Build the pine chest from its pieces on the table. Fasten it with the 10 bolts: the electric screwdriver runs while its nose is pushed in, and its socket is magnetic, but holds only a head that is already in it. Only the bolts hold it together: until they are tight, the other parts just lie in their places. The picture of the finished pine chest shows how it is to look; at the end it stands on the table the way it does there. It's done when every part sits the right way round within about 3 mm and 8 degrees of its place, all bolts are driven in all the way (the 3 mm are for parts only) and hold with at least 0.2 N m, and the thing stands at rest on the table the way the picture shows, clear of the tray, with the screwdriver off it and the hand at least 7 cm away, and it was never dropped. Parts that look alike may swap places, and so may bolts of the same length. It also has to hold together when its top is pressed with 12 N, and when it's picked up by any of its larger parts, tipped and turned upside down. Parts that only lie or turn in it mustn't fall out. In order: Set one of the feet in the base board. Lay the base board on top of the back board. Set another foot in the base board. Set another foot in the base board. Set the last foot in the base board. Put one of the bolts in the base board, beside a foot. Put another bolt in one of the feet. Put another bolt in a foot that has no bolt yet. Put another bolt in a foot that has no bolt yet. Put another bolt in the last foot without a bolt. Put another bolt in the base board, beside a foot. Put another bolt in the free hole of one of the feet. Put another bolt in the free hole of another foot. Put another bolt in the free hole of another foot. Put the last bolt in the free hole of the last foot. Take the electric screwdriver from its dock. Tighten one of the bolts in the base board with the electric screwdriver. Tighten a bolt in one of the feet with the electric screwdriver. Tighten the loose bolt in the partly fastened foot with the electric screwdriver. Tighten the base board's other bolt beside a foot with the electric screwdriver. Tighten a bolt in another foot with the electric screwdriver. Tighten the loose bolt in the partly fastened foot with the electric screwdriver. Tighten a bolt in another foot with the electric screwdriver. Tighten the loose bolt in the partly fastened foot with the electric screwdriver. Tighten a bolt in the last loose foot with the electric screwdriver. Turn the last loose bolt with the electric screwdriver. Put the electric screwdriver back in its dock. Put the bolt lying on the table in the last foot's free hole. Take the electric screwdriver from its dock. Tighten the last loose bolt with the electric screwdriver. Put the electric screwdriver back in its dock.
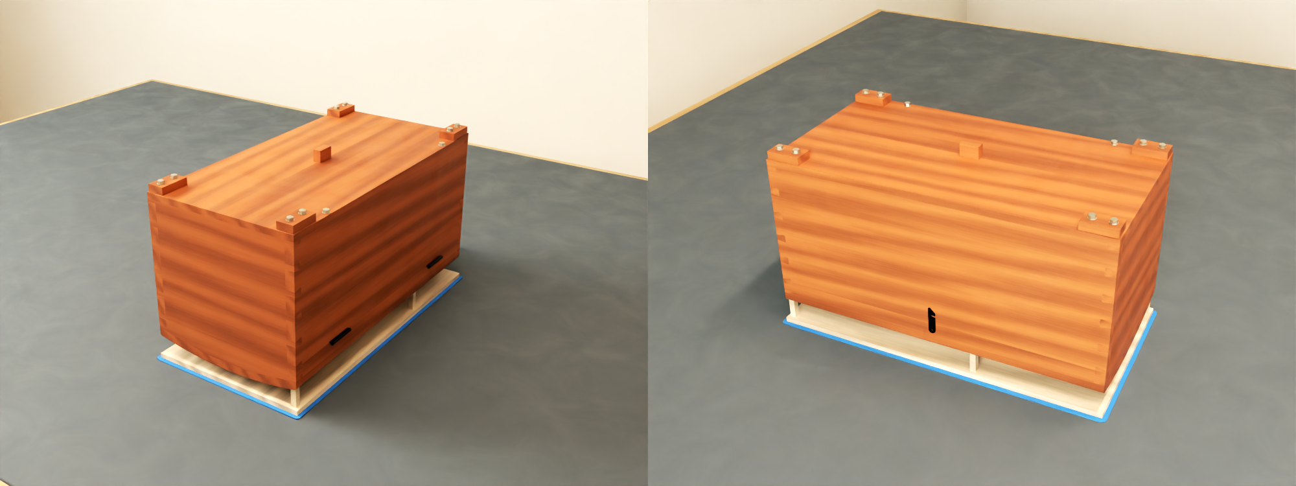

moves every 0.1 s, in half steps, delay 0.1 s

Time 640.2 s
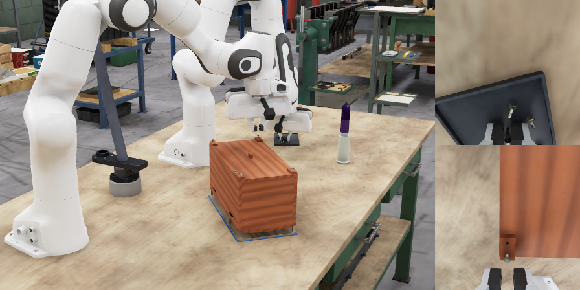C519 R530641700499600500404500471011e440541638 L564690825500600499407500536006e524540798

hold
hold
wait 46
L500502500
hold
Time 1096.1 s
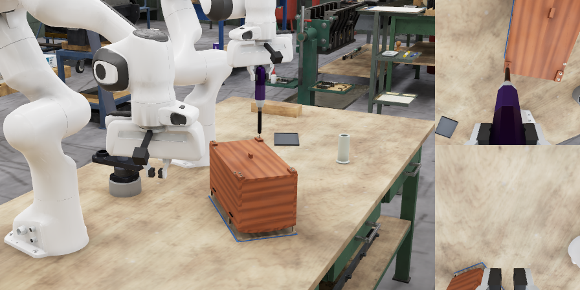C519 R469619550500600500402500520011e379528618 L532601697501600498409500458028e467531799

hold
hold
hold
hold
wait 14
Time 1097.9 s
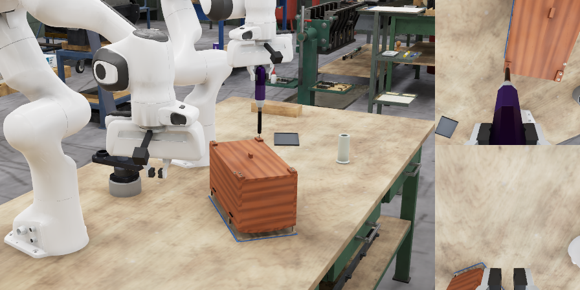C519 R469619550500600500402500520011e379528618 L532601697501600498409500458028e467531799

hold
hold
hold
hold
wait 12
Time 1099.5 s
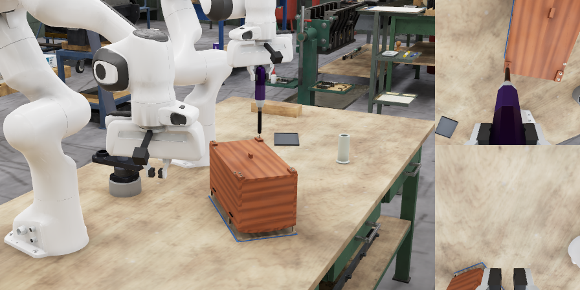C519 R469619550500600500402500520011e379528618 L532601697501600498409500458028e467531799

hold
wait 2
L500496500
L500496497
L502496493
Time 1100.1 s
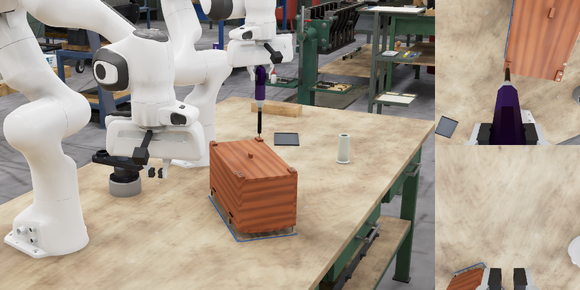C519 R469619550500600500402500520011e379528618 L532601697501600498409500458028e467531799

L502498493
L502498493
L502500493
hold
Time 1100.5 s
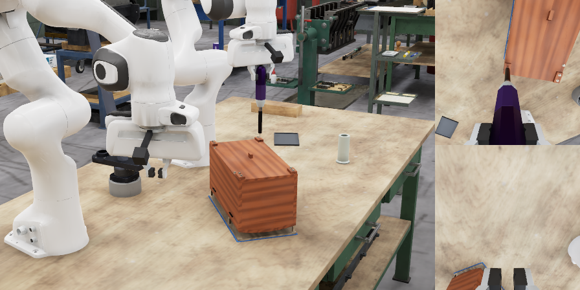C519 R469619550500600500402500520011e379528618 L532601695501600498409500458028e468531797

hold
L500500500
L500502500
L500502500
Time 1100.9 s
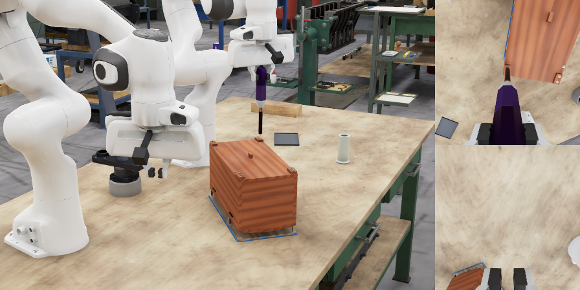C519 R469619550500600500402500520011e379528618 L532601695501600498409500458028e468530797

L500502500
L500504500
hold
L500504500
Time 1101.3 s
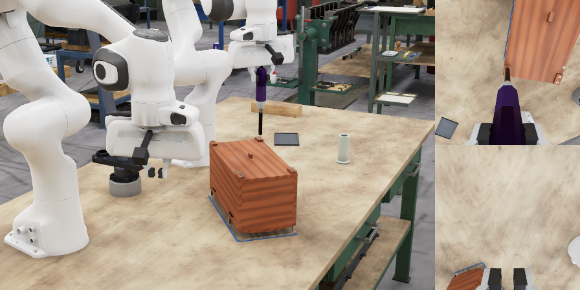C519 R469619550500600500402500520011e379528618 L532602695501600498409500458028e468530797

hold
hold
hold
hold
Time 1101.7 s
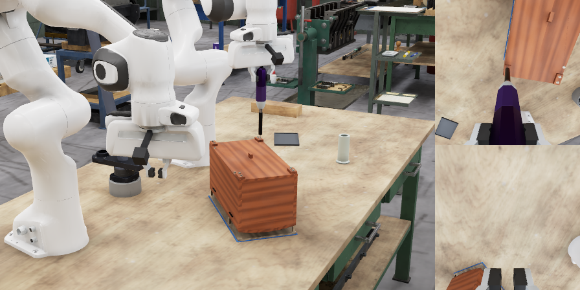C519 R469619550500600500402500520011e379528618 L532602695501600498409500458028e468530797

hold
hold
hold
hold
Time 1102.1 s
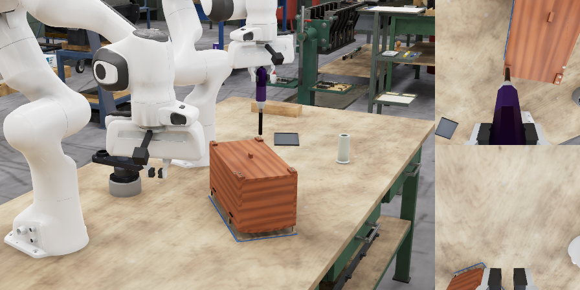C519 R469619550500600500402500520011e379528618 L532602695501600498409500458028e468530797

hold
hold
L500502500
L500498500
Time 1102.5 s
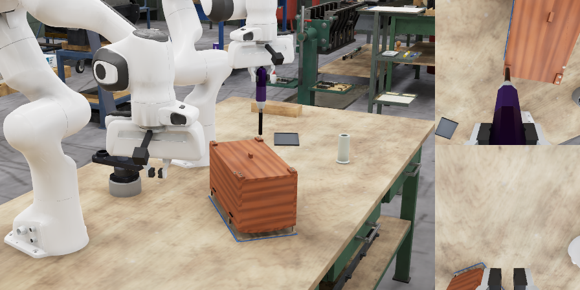C519 R469619550500600500402500520011e379528618 L532602695501600498409500458028e468530797

L499496501
L499494501
L500494500
hold
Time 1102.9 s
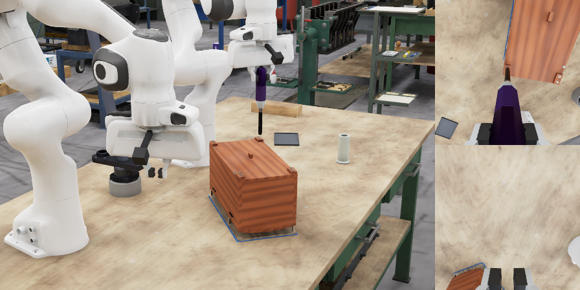C519 R469619550500600500402500520011e379528618 L532601695501600498409500458028e468530797

hold
L500502500
L500504500
L500504500
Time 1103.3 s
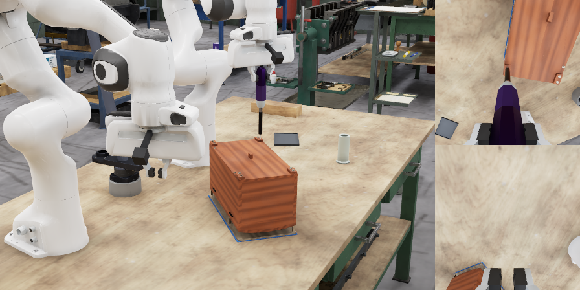C519 R469619550500600500402500520011e379528618 L532602695501600498409500458028e468530797

L500502500
L500502500
hold
L500500500
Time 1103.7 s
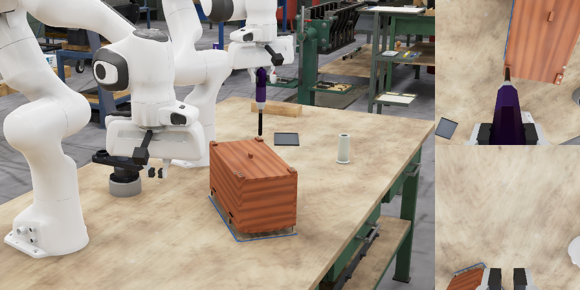C519 R469619550500600500402500520011e379528618 L532602695501600498409500458028e468530797

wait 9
L500500500
L500502500
L500504500
hold
L499502499
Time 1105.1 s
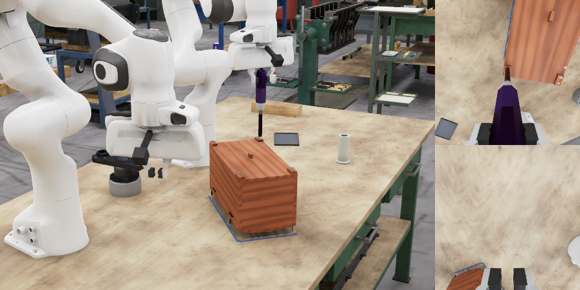C519 R469619550500600500402500520011e379528618 L532603695501600498409500458028e469530797

L499502499
hold
hold
hold
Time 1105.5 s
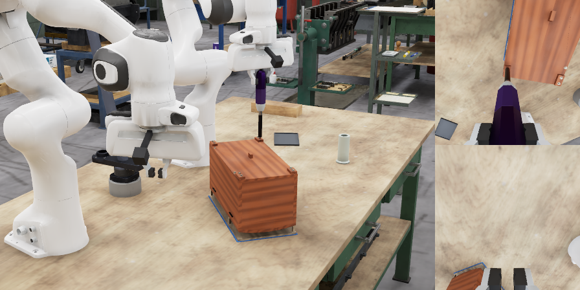C519 R469619550500600500402500520011e379528618 L532604695501600498409501458028e469530797

hold
L500500500
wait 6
L500502500
hold
L500506500
L500508500
L500510500
L500510500
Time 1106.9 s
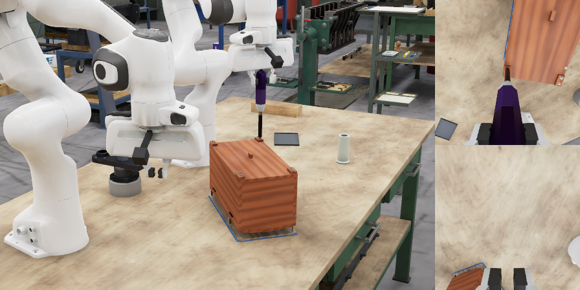C519 R469619550500600500402500520011e379528618 L532604695501600498409500458028e469530797

L500510500
L500510500
hold
hold
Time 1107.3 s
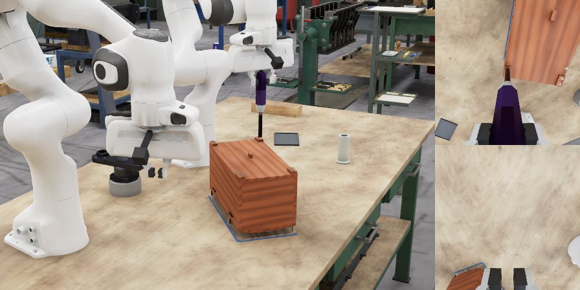C519 R469619550500600500402500520011e379528618 L532605695501600498409501458028e469530796

hold
L499508501
hold
hold
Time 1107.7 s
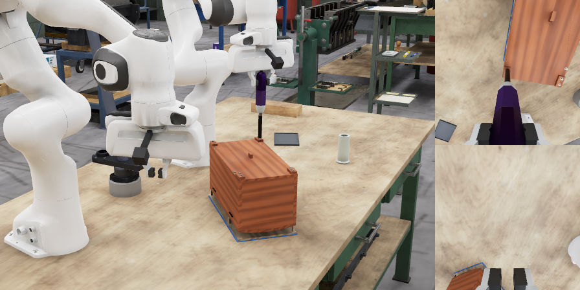C519 R469619550500600500402500520011e379528618 L532605695502600498409501458028e469530797

hold
hold
L499512501
L500510503
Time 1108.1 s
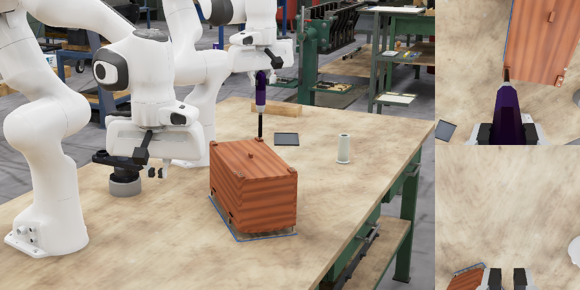C519 R469619550500600500402500520011e379528618 L532605695501600497409500458028e469530797

hold
hold
hold
L500512500
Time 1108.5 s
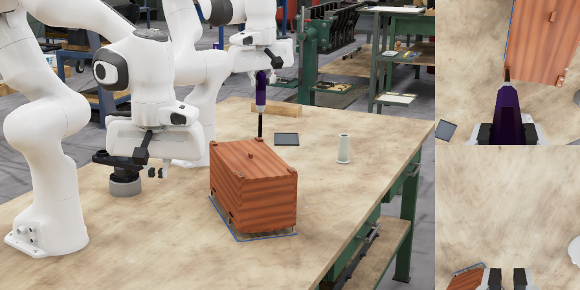C519 R469619550500600500402500520011e379528618 L532605695502600497409501458028e469530797

hold
hold
hold
L499514501
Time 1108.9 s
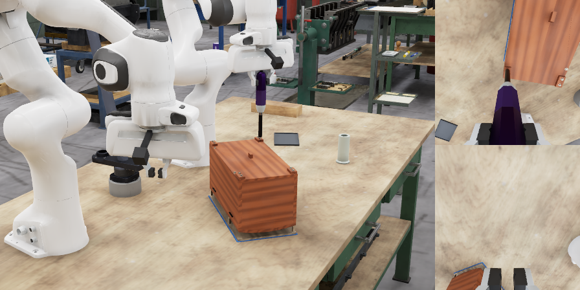C519 R469619550500600500402500520011e379528618 L532605695502600498409501458028e469530796

hold
hold
hold
hold
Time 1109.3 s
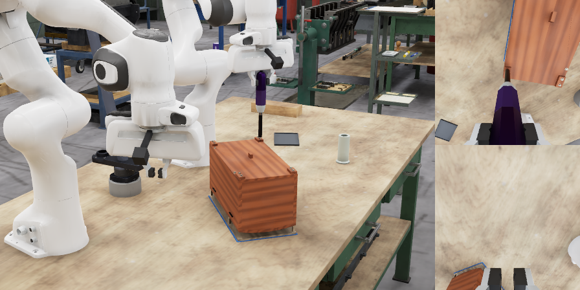C519 R469619550500600500402500520011e379528618 L532605695502600498409501458028e469530796

hold
L499516501
hold
hold
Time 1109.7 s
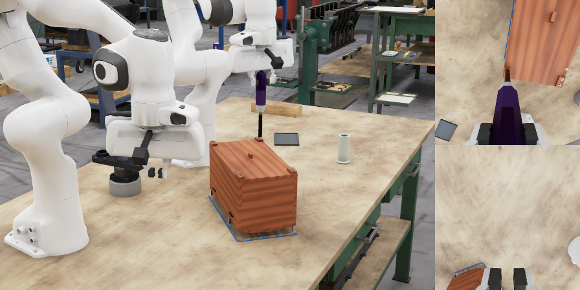C519 R469619550500600500402500520011e379528618 L532605695502600498409501458028e469530796

hold
hold
L499518501
hold
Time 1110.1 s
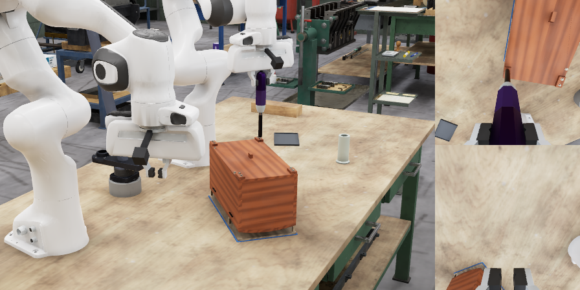C519 R469619550500600500402500520011e379528618 L532605695502600498409501458028e469530796

hold
hold
hold
hold
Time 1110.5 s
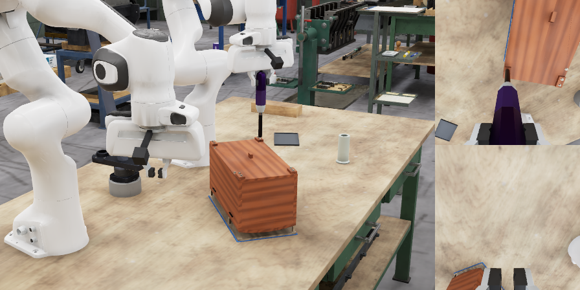C519 R469619550500600500402500520011e379528618 L532605695502600498409501458028e469530796

hold
hold
hold
hold
